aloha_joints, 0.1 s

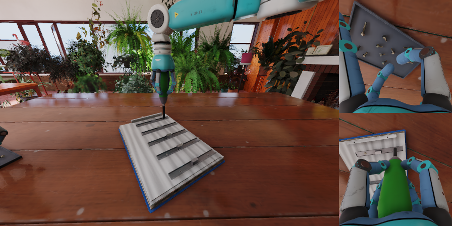R joints 90 43 -81 72 -84 83 2, 568 -191 138, 2 -1 -100, -70 -71 -1, 27, tips 0 -21 122, 20 0 122, 0 20 122, -21 0 122. L joints 89 53 -107 74 -72 61 -23, 553 315 33, 0 0 -100, 55 -83 0, 11, tips 0 12 111, 91 0 113, 0 -12 111, -96 0 108. Torso joints 383. Base. Head -24 25. Camera 162 -37 247, 83 -37 -42, -40 -92 0
[1.551, 0.917, -1.859, 1.285, -1.261, 1.065, -0.410, 0.09, 0.000, 0.012, 0.111, 0.091, 0.000, 0.113, 0.000, -0.012, 0.111, -0.096, 0.000, 0.108, 1.569, 0.744, -1.419, 1.254, -1.464, 1.452, 0.030, 0.21, 0.000, -0.021, 0.122, 0.020, 0.000, 0.122, 0.000, 0.020, 0.122, -0.021, 0.000, 0.122, 0.383, 0.000, 0.000, 0.000, -0.415, 0.437]

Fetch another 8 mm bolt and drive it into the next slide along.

[1.552, 0.914, -1.864, 1.279, -1.255, 1.064, -0.335, 0.08, 0.000, 0.012, 0.111, 0.094, 0.000, 0.109, 0.000, -0.012, 0.111, -0.096, 0.000, 0.109, 1.570, 0.745, -1.419, 1.254, -1.461, 1.456, 0.029, 0.10, 0.001, 0.008, 0.103, -0.020, 0.007, 0.089, 0.002, -0.022, 0.087, 0.016, 0.008, 0.094, 0.383, 0.000, 0.000, 0.000, -0.417, 0.437]
